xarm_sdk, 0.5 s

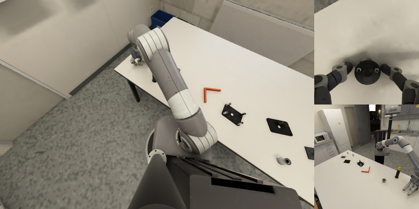R 683 399 26, 17 5 -98, 49 -87 4, 61, tips 0 -43 176, 30 125 157, 0 41 178, -30 123 159. Base. Head 7 68. Camera -4 164 764, 37 4 -93, 12 -99 0
arm.set_servo_cartesian([683.1, 398.6, 26.2, 177.8, -10.1, 29.7])
arm.set_gripper_position(342)
arm.move_thumb(0.0, -43.3, 175.6)
arm.move_index(30.3, 124.9, 156.9)
arm.move_middle(0.0, 41.2, 178.2)
arm.move_ring(-30.3, 122.8, 158.8)
base.move(0.0, 0.0, 0.0)
head.move(6.8, 68.1)

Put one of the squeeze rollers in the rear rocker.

arm.set_servo_cartesian([683.1, 398.6, 26.4, 177.7, -10.1, 29.7])
arm.set_gripper_position(251)
arm.move_thumb(0.0, -34.8, 175.7)
arm.move_index(30.3, 124.2, 156.8)
arm.move_middle(0.0, 32.2, 178.3)
arm.move_ring(-30.3, 125.2, 156.8)
